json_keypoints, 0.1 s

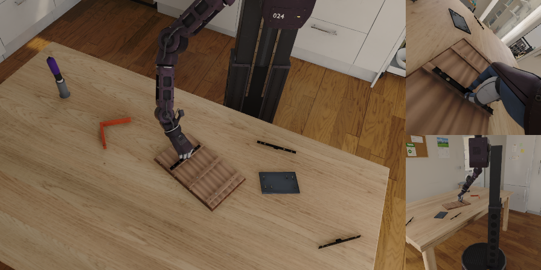R 354 -323 41, 2 3 -100, 70 71 4, 0, tips 13 28 105, 14 45 106, 5 37 58, -8 35 52, -18 34 47. Base. Camera 1164 -323 1208, -62 5 -79, 0 100 6
{"arm": {"points": [351.3, -327.5, 160.5, 346.9, -330.5, 40.2, 360.9, -316.3, 40.9], "thumb": [13.2, 28.4, 104.7], "index": [14.0, 45.1, 106.0], "middle": [5.5, 36.9, 58.2], "ring": [-8.3, 34.6, 52.4], "little": [-18.0, 33.6, 47.4]}, "base": [0.0, 0.0, 0.000]}

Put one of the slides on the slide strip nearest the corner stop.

{"arm": {"points": [351.4, -327.5, 159.4, 346.9, -330.5, 39.1, 361.0, -316.2, 39.9], "thumb": [13.4, 32.7, 103.6], "index": [14.5, 41.2, 104.9], "middle": [5.5, 36.9, 58.1], "ring": [-8.3, 34.7, 52.4], "little": [-17.9, 33.7, 47.4]}}
